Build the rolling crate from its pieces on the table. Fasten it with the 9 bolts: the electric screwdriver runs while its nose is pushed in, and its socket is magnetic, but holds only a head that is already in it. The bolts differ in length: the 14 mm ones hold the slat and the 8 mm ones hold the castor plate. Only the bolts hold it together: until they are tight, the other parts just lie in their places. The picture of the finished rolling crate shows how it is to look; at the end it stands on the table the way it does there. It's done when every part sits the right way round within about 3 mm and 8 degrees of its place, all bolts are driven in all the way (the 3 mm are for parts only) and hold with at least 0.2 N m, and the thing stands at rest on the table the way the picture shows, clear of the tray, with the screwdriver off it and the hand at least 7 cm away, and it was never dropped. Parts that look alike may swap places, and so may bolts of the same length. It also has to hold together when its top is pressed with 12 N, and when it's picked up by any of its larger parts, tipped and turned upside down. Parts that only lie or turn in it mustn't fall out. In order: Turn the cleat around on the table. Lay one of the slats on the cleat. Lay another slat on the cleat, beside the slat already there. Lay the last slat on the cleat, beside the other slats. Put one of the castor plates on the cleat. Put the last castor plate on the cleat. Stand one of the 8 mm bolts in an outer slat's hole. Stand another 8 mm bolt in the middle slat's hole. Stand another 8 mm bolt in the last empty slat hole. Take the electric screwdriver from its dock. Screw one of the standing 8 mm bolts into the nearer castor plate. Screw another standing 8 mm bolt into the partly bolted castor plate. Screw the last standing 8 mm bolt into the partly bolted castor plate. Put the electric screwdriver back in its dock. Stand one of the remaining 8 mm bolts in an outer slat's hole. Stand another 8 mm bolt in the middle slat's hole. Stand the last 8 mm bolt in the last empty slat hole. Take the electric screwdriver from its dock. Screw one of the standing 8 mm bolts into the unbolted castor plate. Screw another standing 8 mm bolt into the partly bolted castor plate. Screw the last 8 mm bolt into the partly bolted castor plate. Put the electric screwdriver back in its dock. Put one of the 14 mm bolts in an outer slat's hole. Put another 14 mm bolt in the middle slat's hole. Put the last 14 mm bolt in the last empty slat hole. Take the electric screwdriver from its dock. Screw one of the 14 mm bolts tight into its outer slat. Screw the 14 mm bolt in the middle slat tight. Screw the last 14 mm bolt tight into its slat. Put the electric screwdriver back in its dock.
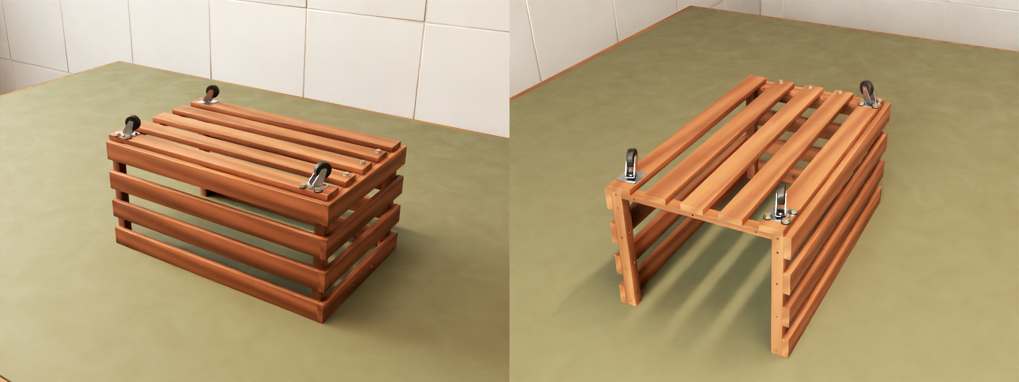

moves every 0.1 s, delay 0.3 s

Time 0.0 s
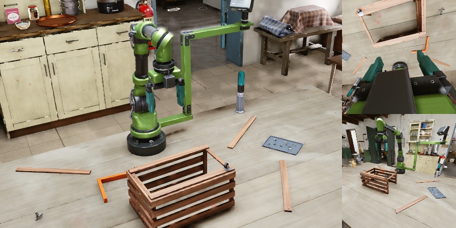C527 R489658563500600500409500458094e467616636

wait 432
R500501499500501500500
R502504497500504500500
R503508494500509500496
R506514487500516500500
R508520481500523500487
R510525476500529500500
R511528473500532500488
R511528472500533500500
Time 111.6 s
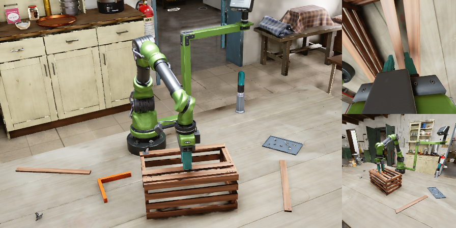C527 R503705551500600499508499400030e471622618

R459486517500529500500
R457486518501531500500
R457487518501531500500
R457490519501531500500
R457494518501531501500
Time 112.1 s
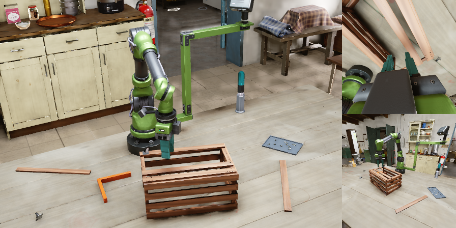C527 R484698559500600499460499408034e466617632

R457497515500531501500
R457502511500531500500
R456507508501532500505
R455511507501531500500
R455513508500530500503
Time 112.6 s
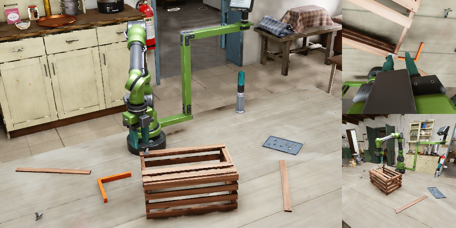C527 R460695567500600500416499446034e463615642

R456514511500529501500
R457514513500528501500
R458514516500528500500
R459514519500528500500
R460515521500527500500
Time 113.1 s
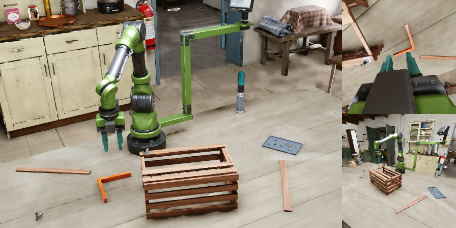C527 R436702572499600500400499500037e461615640

R462515523500527500504
R464514526500529500500
R465514528500530501500
R465515528500530501500
R464516526500530500500
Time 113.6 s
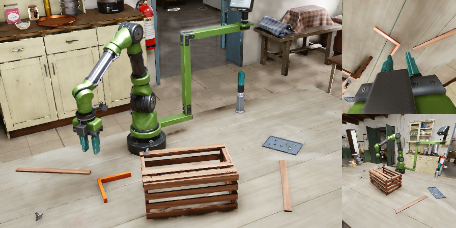C527 R415710584500600500414500551037e457616638

R462516524500531500500
R460515522500531500500
R459516520500531500500e481510474
R459516518500531500504
R461515517500529501500e480516469
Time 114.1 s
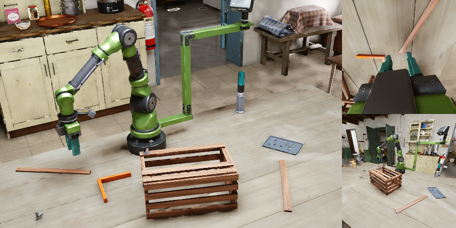C527 R394718598501600500457500590041e450618631

R463514516500526501500
R471511511500520501500e483516477
R480507508500514500504
R490503504500507500497
R496501502
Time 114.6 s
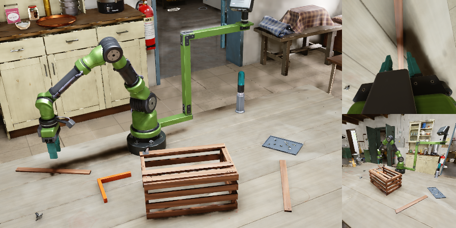C527 R374726606501600500506500600045e439627616

hold
hold
hold
hold
hold
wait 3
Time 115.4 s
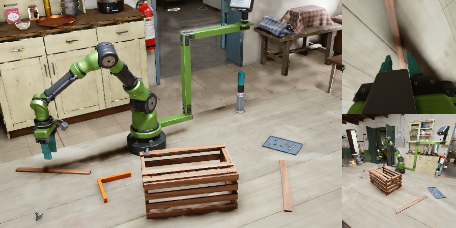C527 R372727607501600500513500599042e437628615

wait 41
R500502500e501503494
R499506500
R499513500e497508488
R499519500
R498524499
R498526499e491514487
R499524499e494515484
R499520499
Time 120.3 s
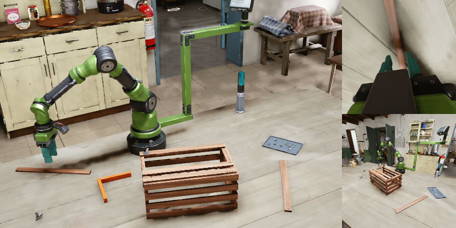C527 R371734607501600500513500599042e434633609

R500515499
R500511500
R501507501
R501504501e502504495
hold
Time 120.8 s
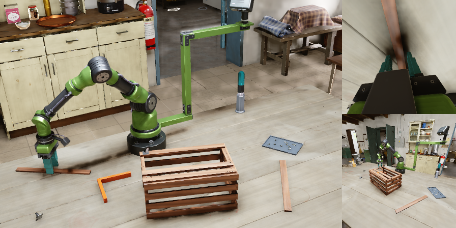C527 R371745606501600500512500599042e431639604

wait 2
R500500500500500500460
R500500500500500500460
R500500500500500500460
hold
R500500500500500500468
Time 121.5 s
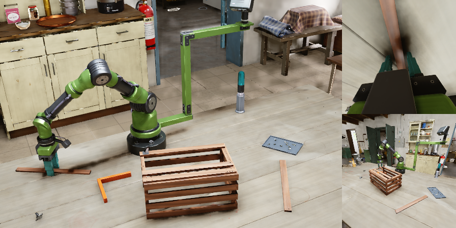C527 R371746607501600500513500599042e431640603

hold
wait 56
R500498500
R501495500
R500493500
R501491500
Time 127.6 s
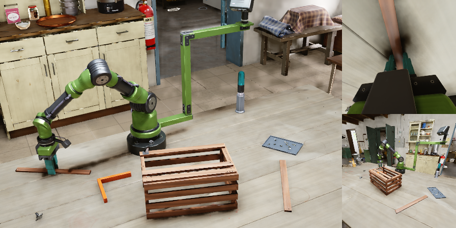C527 R371746607501600500513500599023e431640603

R502489499500499500500
R507488498500495500500
R515486495500489500500
R524484491500482500500
R533482488501476500500
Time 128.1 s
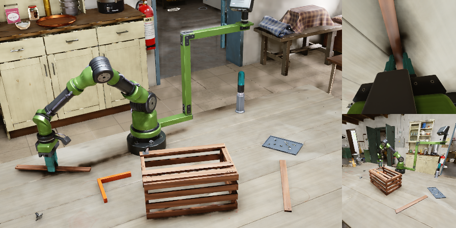C527 R372742607501600500511500599023e434636604

R539480485501472500500
R540479484500470500500
R539479483500469499500
R537479481500469499500
R535478478500469499500
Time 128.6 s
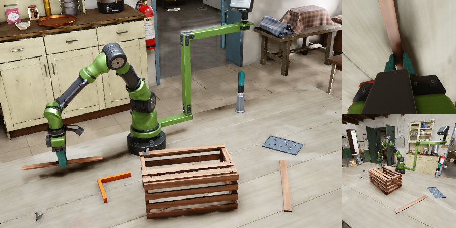C527 R388732601500600500470499595023e450624615

R534477474500469500500
R534477472500470500500
R533479472500470500500
R533481473500471500500
R535482474501472500500
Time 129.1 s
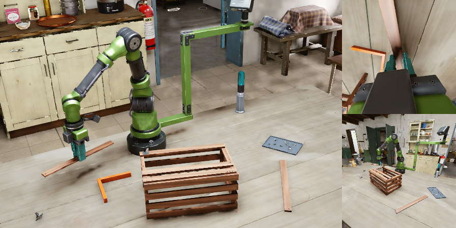C527 R408720589499600500422499562023e459617630

R537481477500473499500
R539481481500473499500
R541481484500473500500
R543481487500473500500
R544481489500473499500
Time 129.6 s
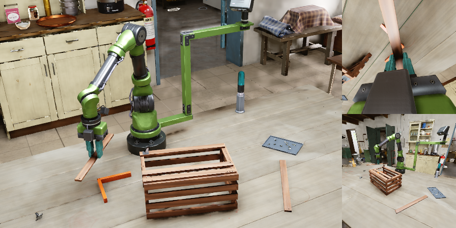C527 R427709576500600500401500514023e462616637

R543481489500473499500
R543483490500472500500
R545485491500471500500
R547488494500470500500
R547493498500469500500
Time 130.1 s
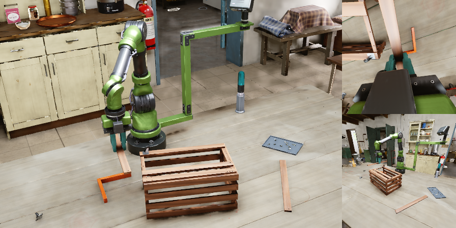C527 R451699569499600500407500462023e463615642

R547497499500468499500
R546500498500467499500
R544502495500467500500
R542503491500467500500
R541506488500469499500
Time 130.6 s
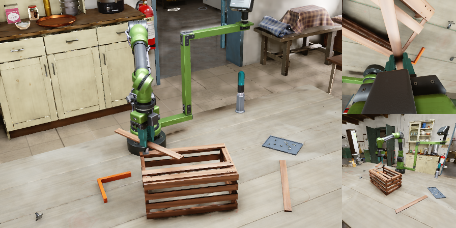C527 R476694567499600500444500417023e466615641

R538511486500472499500
R532515488500476500500
R523518491499483500500
R515518494499490499500
R507517498
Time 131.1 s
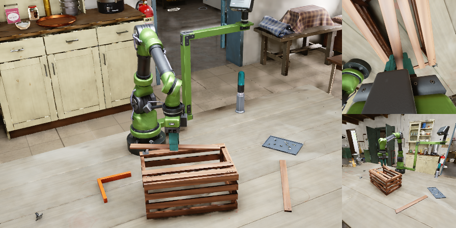C527 R498698562500600501499501400023e474618630

R501513500500499500500
R500509500
R500506500
hold
R500500500
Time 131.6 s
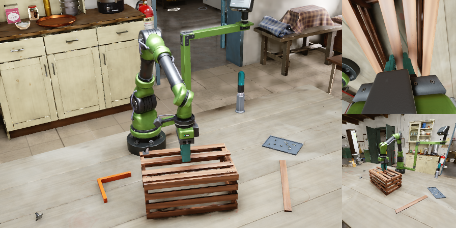C527 R504707560500600500513500401023e477620626

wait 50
R500501500
R500503501499500500500
R500505501
R500505500499500501500
R499504500
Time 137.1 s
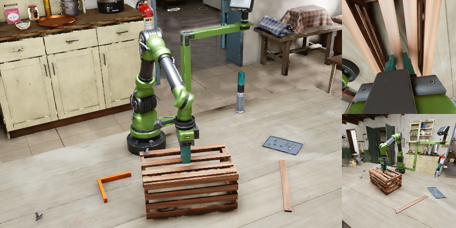C527 R504708560500600500512500401023e477620626

R499503501
R500502500
R500502500
R500503500
R500502500500500500500
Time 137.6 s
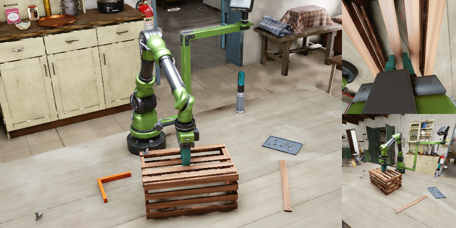C527 R504710560499600499512499401023e477620626

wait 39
R500502500500500500514
R500503500500500500507
hold
hold
R500500500
hold
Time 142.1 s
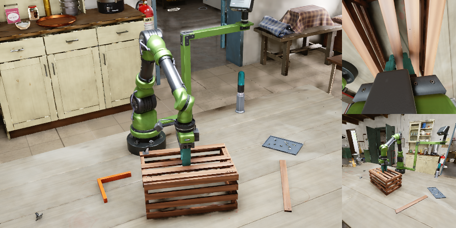C527 R504711560499600499513499401031e477620626

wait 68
R500499500
R500498500
R500495500
R500493500
R501491501
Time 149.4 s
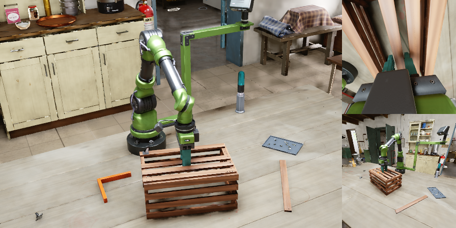C527 R504711560499600499513499401030e477620626

R503489502500499500500
R510487502500496500500
R517486503500494500500
R526487506500490500500
R534489507500487500505
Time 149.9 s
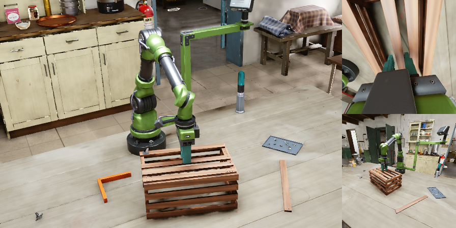C527 R505706561499600499514499401030e476619628

R538493508500485500500
R539496509500484500504
R540498509501484500500
R540499508501484500500
R539500508500484500500e519508494
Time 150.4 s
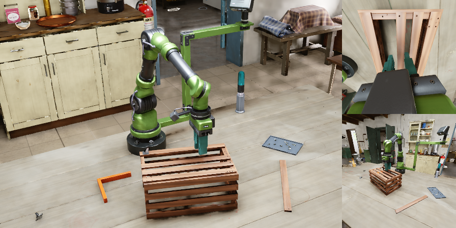C527 R521700564499600498536499407035e481620627

R539501508500484499503
R540504508500484499500
R541507507500484500505
R541511507500485500500
R541515507500485500500
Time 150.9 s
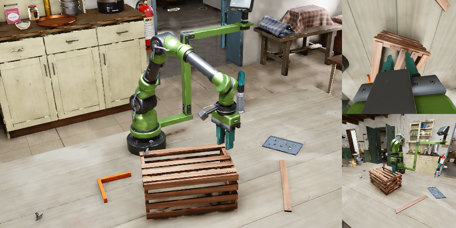C527 R543700569500600499562500422034e491625623

R540518507500484500500
R540521507500484499503
R541522508500484499500
R542523509500484500500
R542524509500484500500
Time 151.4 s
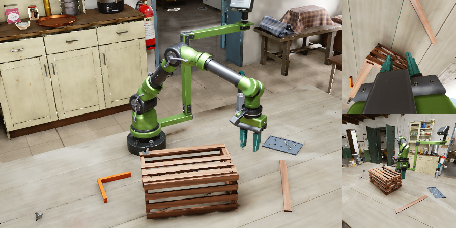C527 R565708573499600500582501443042e505635617

R541525508500484499500
R536523507500486499500
R531520506500487500500
R523514503500491500500
R515509501500494499500
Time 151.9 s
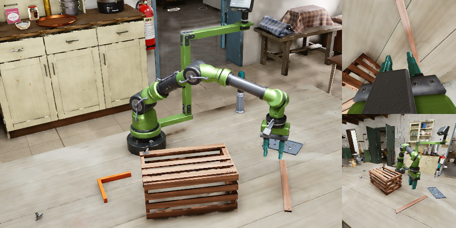C527 R587721578500600500596501470042e521654614

R508504501
hold
R501500500500500500500
hold
hold
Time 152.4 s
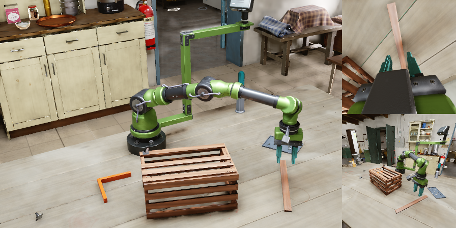C527 R596726580500600501598500483042e527665614

hold
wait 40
R500501500
R500505500
R500510500
R500516501
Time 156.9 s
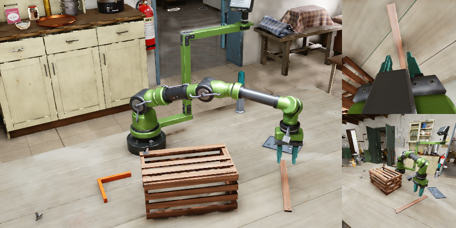C527 R596726580500600501598500483042e527666614

R500522501
R500527500
R501527499
R501524499
R501518499
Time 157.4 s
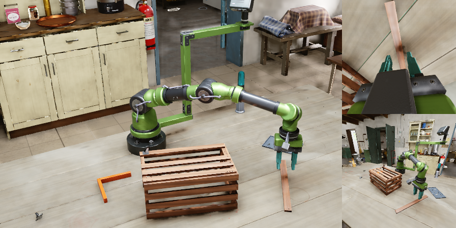C527 R596736580500600501598501483042e527668613

R501514500
R501509500
R501506500
R500503500
hold
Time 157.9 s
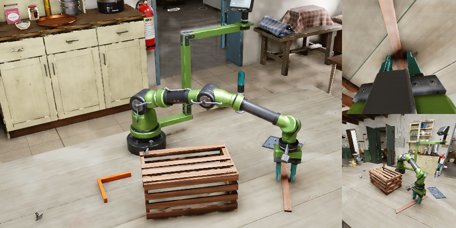C527 R597746580500600501598501483042e528672612

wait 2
R500500500500500500460
R500500500500500500460
R500500500500500500460
hold
R500500500500500500464
hold
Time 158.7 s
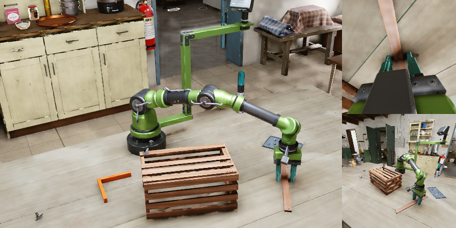C527 R597747580500600501598500483042e528672612

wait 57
R500499500
R500497501
R500494500
R500492500
R500489500
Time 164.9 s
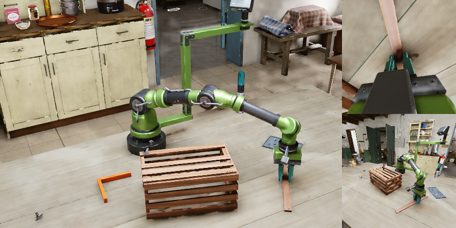C527 R597746580500600501598500483023e528672612

R499486500500502500500
R495479499500506500500
R491472499500511500500
R487462499500516501500
R483455499500519501500
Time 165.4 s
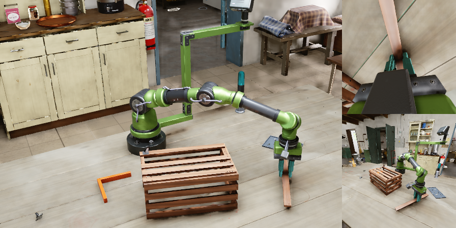C527 R596739580500600501598500479023e527668613

R481453499500521500500
R480455500500522500500
R481457499500522501500
R481459498500523501500
R480467498500526501500
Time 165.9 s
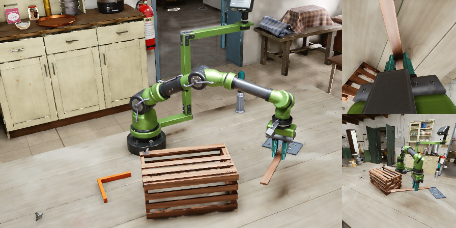C527 R587716579500600500584500446023e519650616

R478477498500529500500
R475487497500532500500
R472495497500534500500
R472499497501535500500
R472499497501536501500e486484512
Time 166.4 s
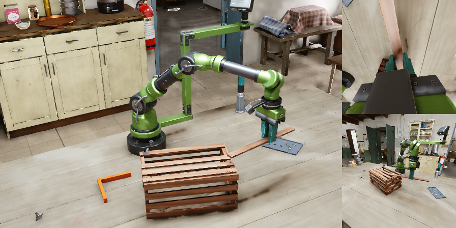C527 R575700578500600500546500411023e510638620

R471499497500536501500
R471499498500535500500
R471499497500535500500
R472498496500536501500
R472499496500536501500
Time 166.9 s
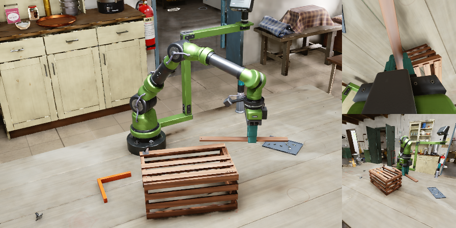C527 R560700576500600500481500402023e501629625

R472500498500536500500
R472500498500536500500
R471500498501536500500
R470500497501535500500
R471500496500535500500
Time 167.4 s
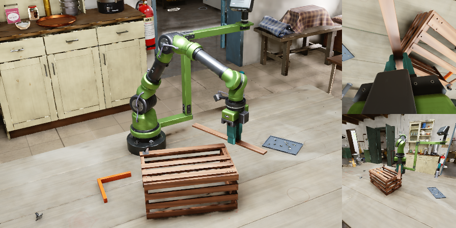C527 R544699574500600500423500436023e493624630

R472500496500536501500
R472499497500536501500
R472499497500536500500
R472500497500536500500
R472500497500535500500
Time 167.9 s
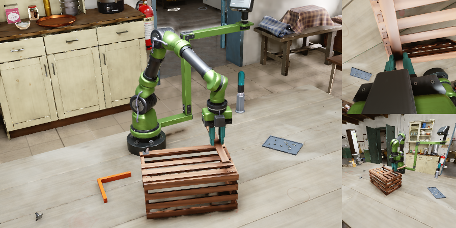C527 R529699572500600500400500499023e486620634

R472499497500535500500
R472500498500536500500
R472500499500536501500
R471500498500536501500
R471500497500535500500
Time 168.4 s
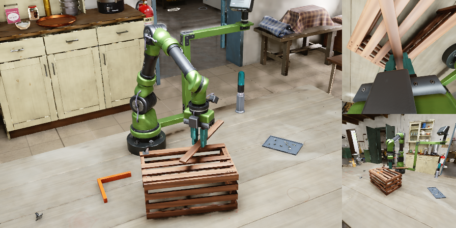C527 R513699571500600500421500562023e479618637

R473502497500533500500
R477504498500530500500
R482508499500523500500
R488511500500515500500
R493514500500508500500
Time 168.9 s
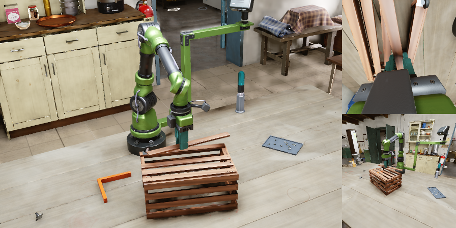C527 R499700569500600500473500596023e474616638

R497514500
R499512501
R501507501
R501503500
hold
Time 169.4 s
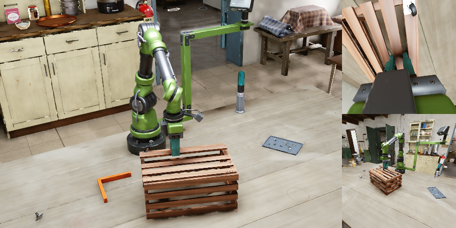C527 R495707569500600500488500599023e475617637

R500500500
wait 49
R500501500
R500502500499500500500
R500503500
R501504499499500500500e504500501
R502505499499500500500
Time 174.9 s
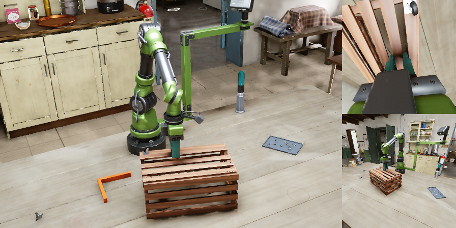C527 R495708569500600499487501599023e475617637

R501504500499500500500
R500504500
R500503500
R500503500
hold
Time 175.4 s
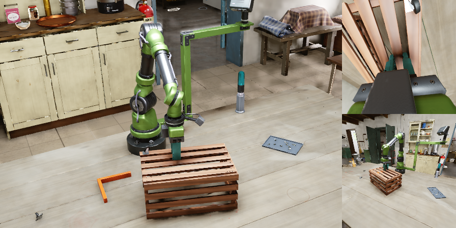C527 R496710569500600498487502599023e477617637

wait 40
R500503501500500500514
R500503501500500500507
hold
hold
hold
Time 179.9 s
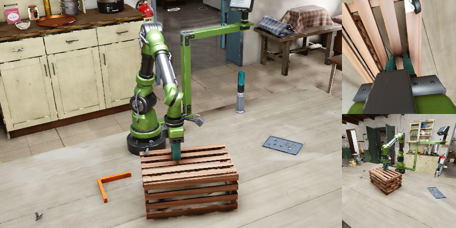C527 R496710569500600498487502599023e477617637

R500500499
hold
hold
hold
hold
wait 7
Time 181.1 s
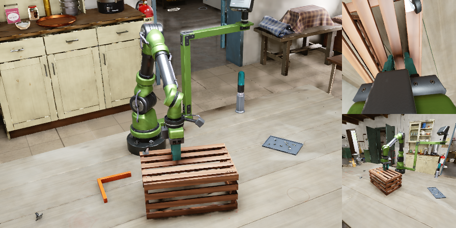C527 R496711569500600498487502599030e477617637

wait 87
R500499500
R500498500
R500496500
R501494500
R500491499
R498488499500499500500
R493486496501495501500
R487484492502488502500
